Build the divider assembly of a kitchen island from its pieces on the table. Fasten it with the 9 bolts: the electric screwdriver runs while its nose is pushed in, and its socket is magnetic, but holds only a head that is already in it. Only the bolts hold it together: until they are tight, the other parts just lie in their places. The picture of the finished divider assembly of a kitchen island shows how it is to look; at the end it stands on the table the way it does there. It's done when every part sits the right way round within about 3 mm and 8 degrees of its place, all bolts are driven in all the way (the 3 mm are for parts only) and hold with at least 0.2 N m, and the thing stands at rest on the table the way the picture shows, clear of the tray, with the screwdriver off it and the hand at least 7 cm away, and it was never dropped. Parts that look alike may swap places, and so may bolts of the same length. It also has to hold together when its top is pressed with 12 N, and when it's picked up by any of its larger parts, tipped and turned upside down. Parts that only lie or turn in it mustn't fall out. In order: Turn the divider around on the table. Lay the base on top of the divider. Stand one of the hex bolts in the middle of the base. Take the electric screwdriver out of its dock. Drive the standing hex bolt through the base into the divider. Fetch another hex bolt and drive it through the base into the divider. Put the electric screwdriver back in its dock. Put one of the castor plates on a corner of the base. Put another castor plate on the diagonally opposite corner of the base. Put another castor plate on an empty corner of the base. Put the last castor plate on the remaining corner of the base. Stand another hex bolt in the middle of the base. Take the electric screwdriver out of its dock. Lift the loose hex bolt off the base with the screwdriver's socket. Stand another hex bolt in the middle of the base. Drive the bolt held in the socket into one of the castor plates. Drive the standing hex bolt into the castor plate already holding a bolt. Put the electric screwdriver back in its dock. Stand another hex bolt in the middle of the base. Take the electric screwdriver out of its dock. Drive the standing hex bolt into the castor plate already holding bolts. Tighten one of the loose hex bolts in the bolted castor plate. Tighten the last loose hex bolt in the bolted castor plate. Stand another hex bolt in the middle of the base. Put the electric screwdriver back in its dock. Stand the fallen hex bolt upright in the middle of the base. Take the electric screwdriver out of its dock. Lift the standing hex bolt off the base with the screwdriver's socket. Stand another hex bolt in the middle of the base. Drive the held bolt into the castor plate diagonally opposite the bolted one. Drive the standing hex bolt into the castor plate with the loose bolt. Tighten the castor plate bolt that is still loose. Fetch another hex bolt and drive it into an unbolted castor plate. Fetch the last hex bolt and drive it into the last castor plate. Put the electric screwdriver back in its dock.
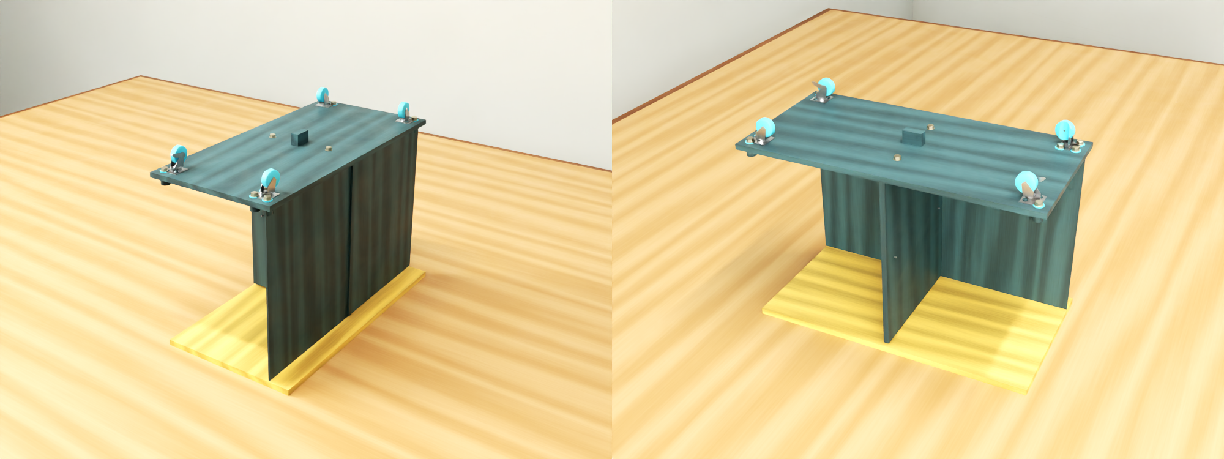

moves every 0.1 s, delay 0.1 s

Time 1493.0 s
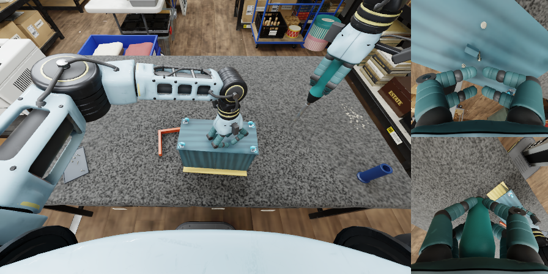C558 R571569333505600498430502429007t521489628i519512629m481507628r481490628e615538274 L517623320508599485591499541007t519511609i519488609m481489609r481511609e441550306 E500558

hold
hold
L499499499
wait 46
L498501500502499496500
L498502501505497490500
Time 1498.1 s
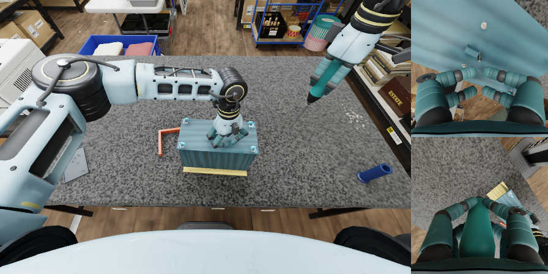C558 R571569333505600498430502429007t521489628i519512629m481507628r481490628e615538274 L517623321508599486591499541008t519512609i519488609m481488609r481512609e441550306 E500558

L498504501507496485500
L498504501507495483500
L498504501508495482500
L498503501508495482500
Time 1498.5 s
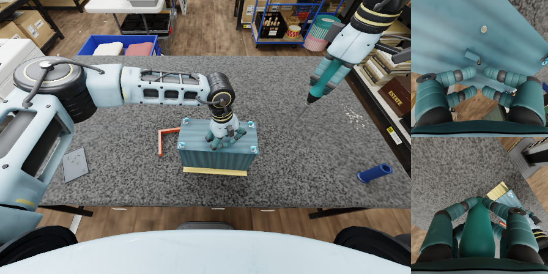C558 R571569333505600498430502429007t521489628i519512629m481507628r481490628e615538274 L518625322523597493588483544008t519512609i519488609m481488609r481512609e434551306 E500558

L498502501506496486500
hold
L499500499
hold
